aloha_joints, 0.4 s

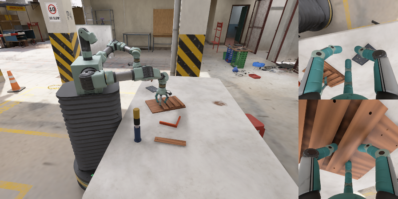R joints 95 -1 -122 60 -89 78 25, 574 5 29, -4 0 -100, -99 -11 4, 53, tips 0 -37 147, 29 17 146, -28 17 146. L joints 125 62 -126 118 -107 94 111, 414 341 170, 0 0 -100, 0 100 0, 36, tips 0 26 147, 22 -13 146, -22 -13 147. Torso joints 295. Base. Camera 228 -1167 702, 18 87 -47, 98 -20 0
[2.182, 1.085, -2.202, 2.054, -1.862, 1.648, 1.934, 0.25, 0.000, 0.026, 0.147, 0.022, -0.013, 0.146, -0.022, -0.013, 0.147, 1.652, -0.009, -2.131, 1.044, -1.547, 1.368, 0.428, 0.38, 0.000, -0.037, 0.147, 0.029, 0.017, 0.146, -0.028, 0.017, 0.146, 0.295, 0.000, 0.000, 0.000]

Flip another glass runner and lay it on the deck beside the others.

[2.182, 1.085, -2.202, 2.054, -1.862, 1.648, 1.934, 0.25, 0.000, 0.025, 0.147, 0.022, -0.013, 0.147, -0.022, -0.013, 0.146, 1.644, -0.010, -2.132, 1.042, -1.550, 1.360, 0.432, 0.27, 0.000, -0.029, 0.145, 0.028, 0.012, 0.145, -0.027, 0.012, 0.145, 0.295, 0.000, 0.000, 0.000]
